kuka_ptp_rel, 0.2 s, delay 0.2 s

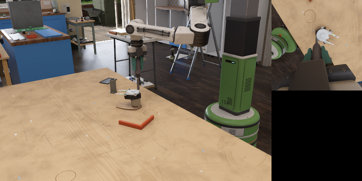R joints -59 72 87 108 -73 -98 -129, 746 22 223, 1 1 -100, 99 -16 1, 32. Torso joints 484. Base. Camera 1453 1291 645, -45 -82 -36, -87 49 -4

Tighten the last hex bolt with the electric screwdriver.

PTP_REL {A1 -0.03, A2 -0.17, A3 0.16, A4 -0.08, A5 0.22, A6 0.12, A7 0.08}
GRIP(0.1)
